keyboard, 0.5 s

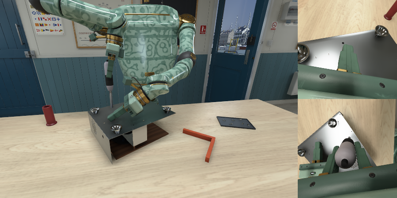R -170 107 593, -22 97 -11, -23 5 97, 31. L -141 244 461, -83 54 -14, -16 1 99, 0. Base. Camera 364, 0 35 94, 100 1 0

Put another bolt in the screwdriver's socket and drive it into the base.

R> x10
